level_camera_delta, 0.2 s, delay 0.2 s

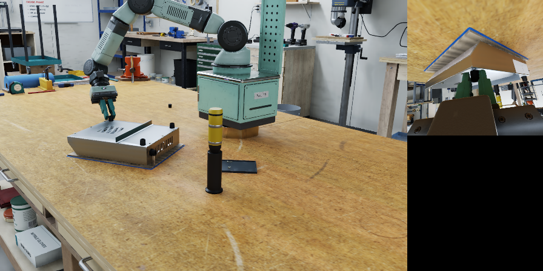R -351 368 1479, 36 69 -63, 87 0 49, 16. Camera 1217, 0 29 96, 100 -1 0

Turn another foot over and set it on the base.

R500500500500500500515
